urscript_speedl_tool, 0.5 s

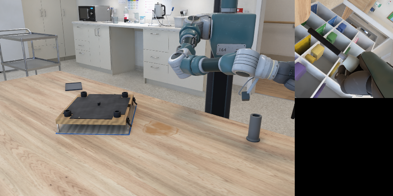R 491 236 743, 60 16 -78, 77 15 62, 0, tips 35 65 102, 20 39 67, 6 37 67, -10 33 63, -22 32 59. Base. Camera 472, 0 32 95, 100 1 0

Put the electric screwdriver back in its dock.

speedl(in_tool([0.012, 0.059, -0.130, -0.63, -0.09, -0.07]), a=5)
rq_move(255)
set_thumb([0.000, 0.000, 0.000])
set_index([0.000, 0.000, 0.000])
set_middle([0.000, 0.000, 0.000])
set_ring([0.000, 0.000, 0.000])
set_little([0.000, 0.000, 0.000])
set_base([0.000, 0.000, 0.000])
